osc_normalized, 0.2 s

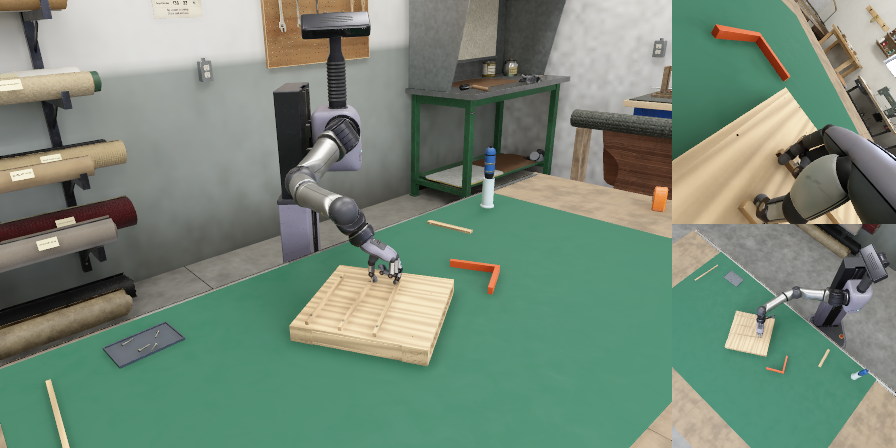R 220 -681 52, 0 0 -100, 98 -21 0, 24, tips 13 14 104, 13 64 105, 5 37 63, -9 34 55. Base. Camera 243 -1834 654, -11 92 -37, 99 10 -4

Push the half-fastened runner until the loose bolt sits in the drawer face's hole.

[0.000, 0.000, 0.000, 0.000, 0.000, 0.000, -0.16, 0.000, 0.000, 0.000, 0.000, 0.000, 0.000, 0.000, 0.000, 0.000, 0.000, 0.000, 0.000, 0.000, 0.000, 0.000]
